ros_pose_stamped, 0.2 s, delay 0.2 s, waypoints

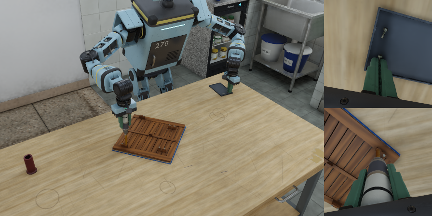R 499 -528 170, 1 0 -100, 2 -100 0, 31. L 366 328 15, 0 0 -100, -100 10 0, 2. Base. Camera 1628 -1096 1143, -67 47 -57, 56 83 3
right_pose: {position: {x: 0.4989, y: -0.5276, z: 0.1696}, orientation: {x: 1.000, y: 0.009, z: 0.006, w: 0.000}}
right_gripper: {position: 0.0313}
left_pose: {position: {x: 0.3659, y: 0.3281, z: 0.0153}, orientation: {x: 0.672, y: -0.741, z: 0.002, w: 0.001}}
left_gripper: {position: 0.0018}
base: {forward: 0.0000, left: 0.0000, turn_left: 0.000}

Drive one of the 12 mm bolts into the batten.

right_pose: {position: {x: 0.4962, y: -0.5296, z: 0.1702}, orientation: {x: 1.000, y: 0.008, z: 0.009, w: -0.002}}
right_gripper: {position: 0.0014}
left_pose: {position: {x: 0.3653, y: 0.3278, z: 0.0152}, orientation: {x: 0.672, y: -0.741, z: 0.002, w: 0.001}}
left_gripper: {position: 0.0000}
base: {forward: 0.0000, left: 0.0005, turn_left: 0.000}
